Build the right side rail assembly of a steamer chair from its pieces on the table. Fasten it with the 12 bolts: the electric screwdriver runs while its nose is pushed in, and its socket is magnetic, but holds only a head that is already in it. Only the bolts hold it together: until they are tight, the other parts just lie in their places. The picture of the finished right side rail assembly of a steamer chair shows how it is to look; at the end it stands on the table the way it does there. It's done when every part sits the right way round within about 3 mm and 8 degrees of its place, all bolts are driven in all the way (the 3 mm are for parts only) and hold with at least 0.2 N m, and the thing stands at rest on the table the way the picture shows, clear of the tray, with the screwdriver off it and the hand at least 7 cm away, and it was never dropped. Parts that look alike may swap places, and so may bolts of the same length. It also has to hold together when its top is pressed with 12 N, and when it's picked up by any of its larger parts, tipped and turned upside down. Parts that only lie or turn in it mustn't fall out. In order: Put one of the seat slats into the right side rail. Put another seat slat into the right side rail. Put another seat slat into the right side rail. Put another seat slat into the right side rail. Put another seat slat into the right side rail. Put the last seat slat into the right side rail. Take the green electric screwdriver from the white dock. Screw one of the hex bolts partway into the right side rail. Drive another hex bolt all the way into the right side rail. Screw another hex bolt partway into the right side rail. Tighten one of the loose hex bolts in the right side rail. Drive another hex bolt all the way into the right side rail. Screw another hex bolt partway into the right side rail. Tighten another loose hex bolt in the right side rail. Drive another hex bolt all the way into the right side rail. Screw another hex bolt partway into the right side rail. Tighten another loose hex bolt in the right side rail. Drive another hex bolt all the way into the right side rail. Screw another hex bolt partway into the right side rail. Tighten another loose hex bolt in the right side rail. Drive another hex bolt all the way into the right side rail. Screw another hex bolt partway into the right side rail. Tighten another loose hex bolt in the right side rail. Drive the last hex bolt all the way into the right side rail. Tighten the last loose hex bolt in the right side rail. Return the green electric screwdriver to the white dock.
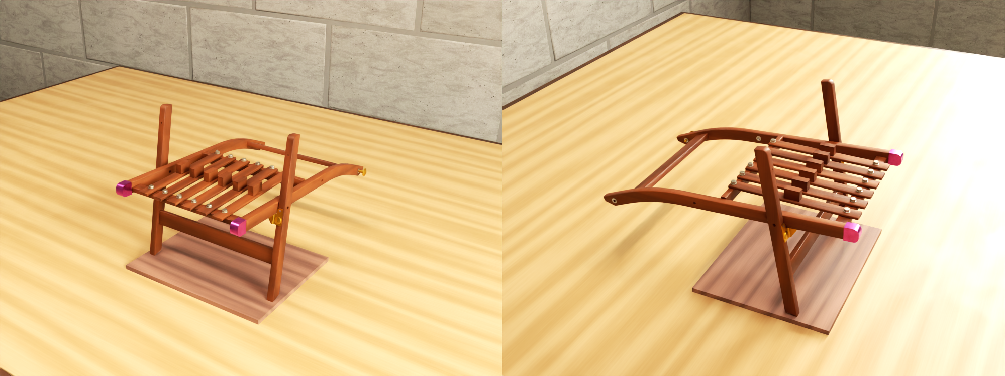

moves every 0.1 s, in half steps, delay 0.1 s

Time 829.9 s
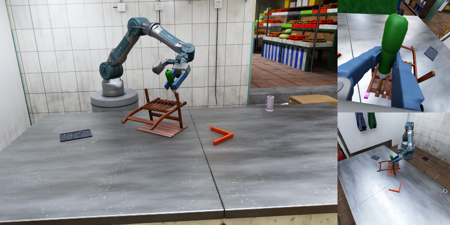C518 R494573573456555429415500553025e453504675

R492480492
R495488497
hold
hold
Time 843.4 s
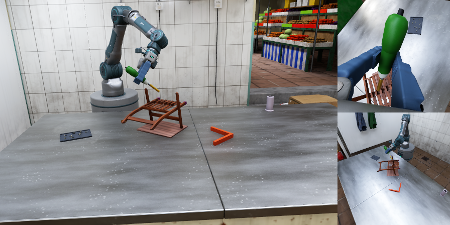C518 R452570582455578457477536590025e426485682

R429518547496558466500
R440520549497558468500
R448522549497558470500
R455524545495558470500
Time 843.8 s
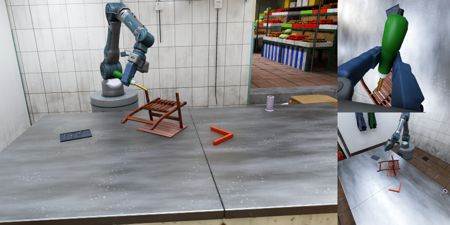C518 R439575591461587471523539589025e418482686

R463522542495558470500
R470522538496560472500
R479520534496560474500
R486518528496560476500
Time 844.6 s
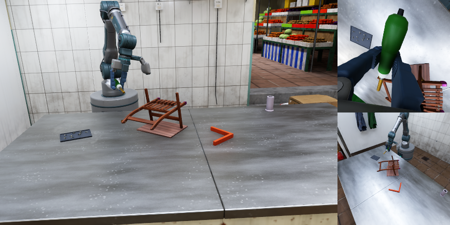C518 R430585603480598492592521532025e410480687

R503512495499560480500
R501512487499562480500
R502512481500562482500
R502510473500562482500
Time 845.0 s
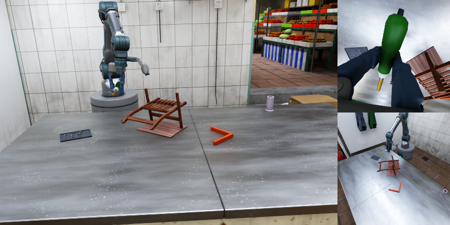C518 R431588602493600498599507489025e409481683

R500510467500562482500
R497510460502562481500
R491510453502562481500
R488512447502562483500
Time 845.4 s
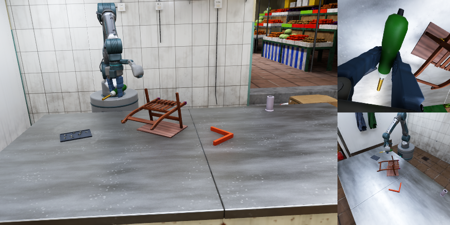C518 R431591595504600499587496452025e408483678

R484514442502564483500
R480516439504564483500
R475520436504562483500
R468526434506562482500
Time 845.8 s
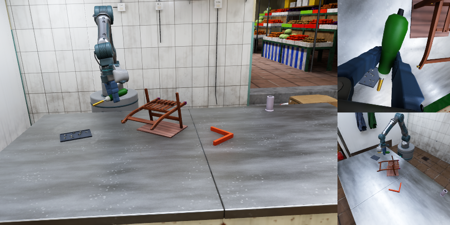C518 R428595582517598498551489415025e404489666

R461534431506562482500
R455542430506562482500
R454546435507558484500
R457550446505552486500
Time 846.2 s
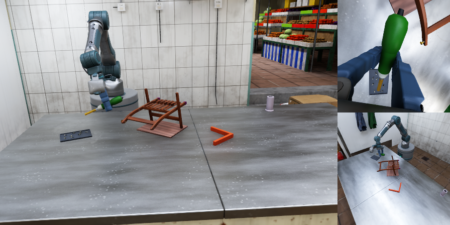C518 R420603567528596493509490401025e398497655

R461552458504544489500
R467548473502532491500
R474542484503520493500
R480532494501510498500
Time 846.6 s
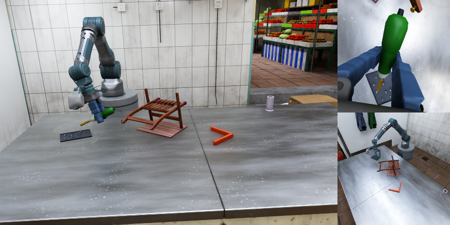C518 R413613560532594488482494402025e394502649

R486520501
R493508506
hold
hold
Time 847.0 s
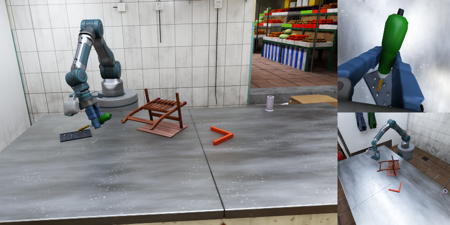C518 R410618559533594487477495403025e393505647

hold
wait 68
R499496502
R491496504
R483498506
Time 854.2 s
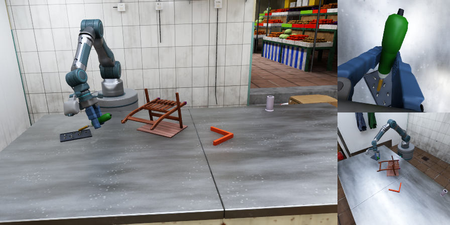C518 R409618559533594487477495403025e392505647

R477500507500498500500
R479504507
R485508506500498500500
R491510504
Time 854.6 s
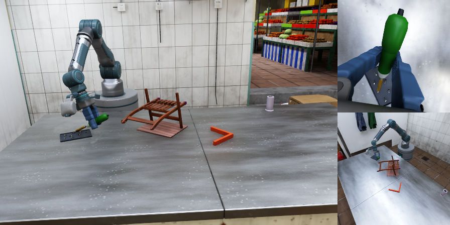C518 R405620560533594488478495402025e390505647

R497508503
R499504502
hold
hold
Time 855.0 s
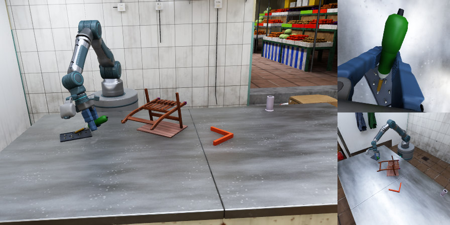C518 R405622560533594488479495402025e390506646

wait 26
R500498502
hold
R501498504
hold
hold
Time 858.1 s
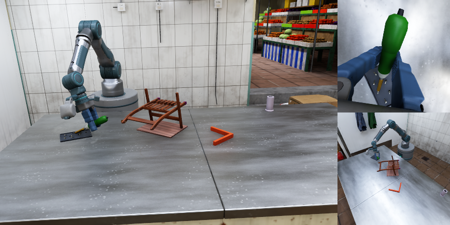C518 R405622560533594488479495402025e390506646

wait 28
R498496500
R496496501
hold
R497496503
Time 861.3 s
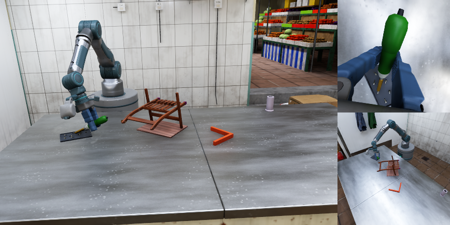C518 R404622560533594488479495402025e390506646

R497496503
R497496503
R498496500
R498496500
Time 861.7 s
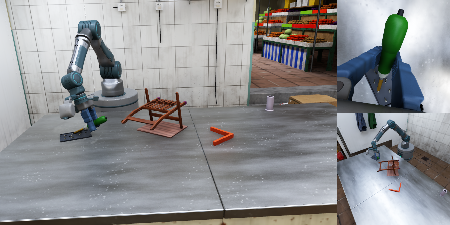C518 R403622560533594488479495402025e390506646

R496496501
R496496501
R495496505498494499500
R494496512498488499500
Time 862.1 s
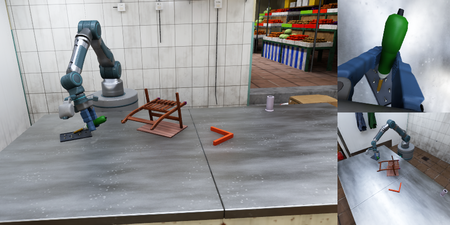C518 R403622560533594488479495402025e389506646

R495496522500480498500
R496498528502476500500
R495498524500480500500
R491498512500490498500
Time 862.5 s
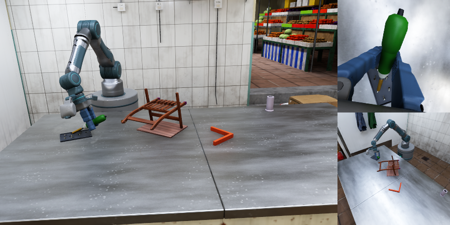C518 R402622564534594492493494400025e388506646

R488496501500500498500
R486496491501508498500
R486496485500516498500
R482498477500524500500
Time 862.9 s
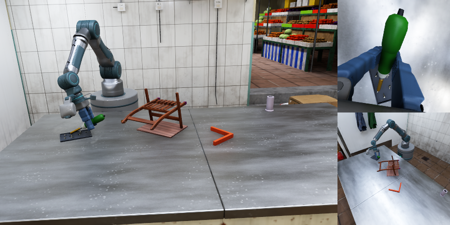C518 R399622564534594492493494400025e387506646

R485498487
R489498505500498500500
R495496522500480498500
R499496531500470498500
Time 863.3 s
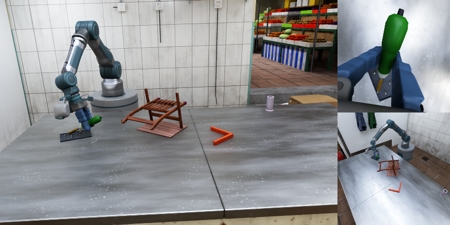C518 R396622562533594490486494401025e386506646

R498496525500476498500
R495496515500486498500
R493496506
hold
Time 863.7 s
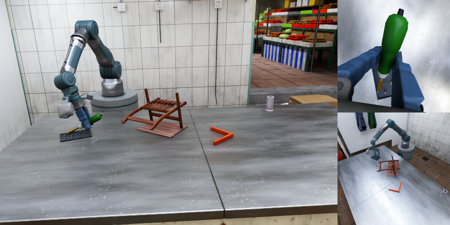C518 R395622566535594494501494400025e385506647

hold
hold
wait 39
R500496502500498500500
hold
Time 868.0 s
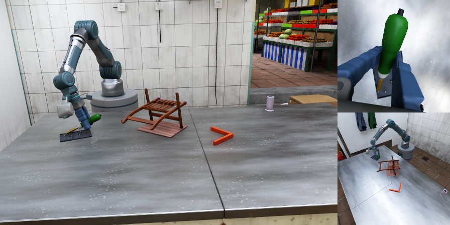C518 R395622566535594495501494400025e385506646

R497498505500494500500
R494498508500492498500
R492496508500490498500
R489496507501492498500
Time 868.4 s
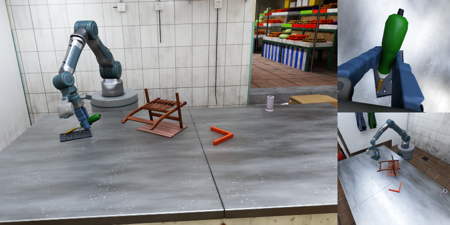C518 R394622567535594496506494400025e384506646

R489498505502492500500
R490498502
R492498494500504498500
R492496485500512498500
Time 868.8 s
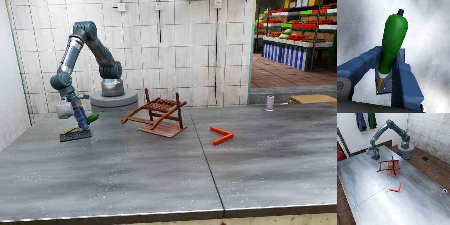C518 R392622567535594498508494400025e383507646

R495498481500516498500
R498498482500518498500
R500498490500514498500
R499496496500506498500
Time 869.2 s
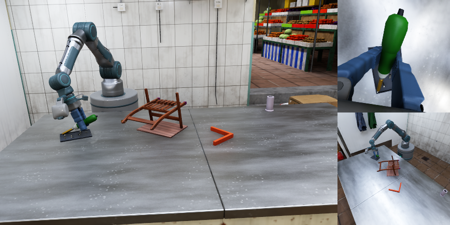C518 R391622563535594494498495400025e383508645

hold
hold
hold
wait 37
R501498506502498500500
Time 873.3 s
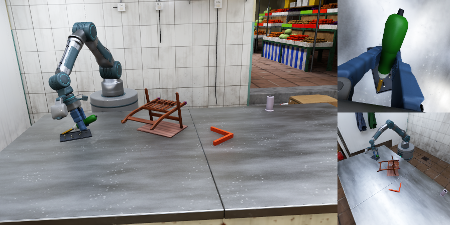C518 R390622563535594494496494400025e382508645

R501498512506490499500
R501498514508486498500
R500496508506490499500
hold
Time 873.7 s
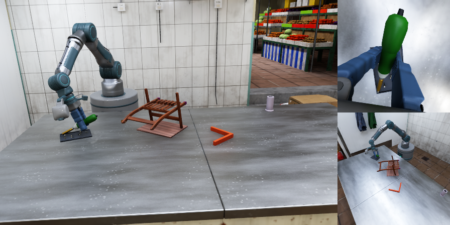C518 R391622565535594500503499400025e382510644

R497496503
R496496501496502499500
R495496497487506499500
R495494495479510499500
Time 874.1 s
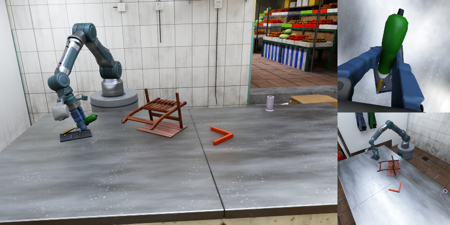C518 R390622565535593498502497400025e382509644

R497494497475512500500
R495492497475512500500
R495492497475512500500
R495492495475512498500
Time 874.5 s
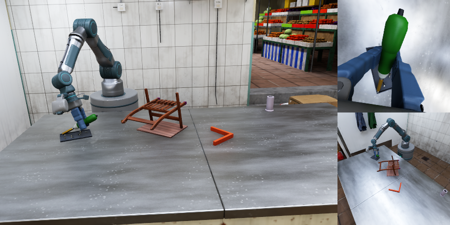C518 R390621563535591477493478403025e382502651

R495492497475512498500
R496492499479510499500
hold
hold
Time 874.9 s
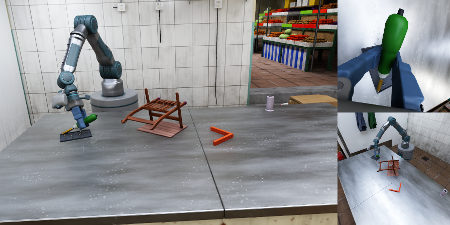C518 R390620563534587463487465407025e382499654

R496498501500502500500
hold
hold
hold
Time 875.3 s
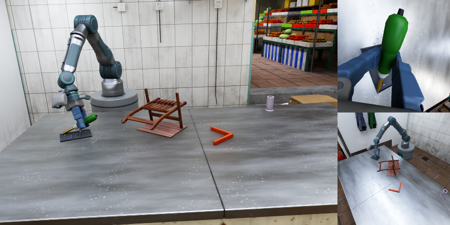C518 R390620562533587463487465407025e383499654

hold
hold
hold
hold
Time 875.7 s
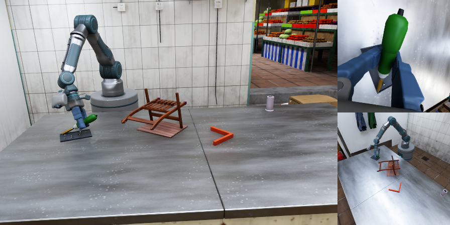C518 R390620562533587463486465407025e383499654

hold
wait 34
R499498502
R500498502
R502498501
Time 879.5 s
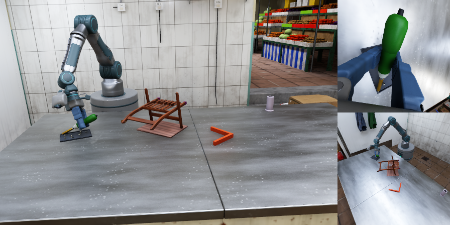C518 R390620562533587463487465407025e383499654

R502498501
R503500503510494500500
R506502507522488499500
R504504507531486499500
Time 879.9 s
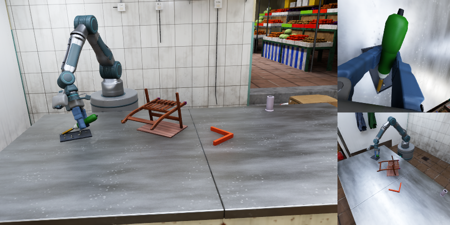C518 R390621563534589470490472404025e383501652

R504504509531484501500
R502502510531484499500
R502502510529486499500
R500500508520492499500
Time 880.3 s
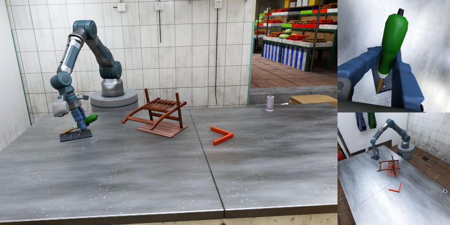C518 R391622564535594494501494400025e383507646

hold
R500496502
R499498502
R498498500
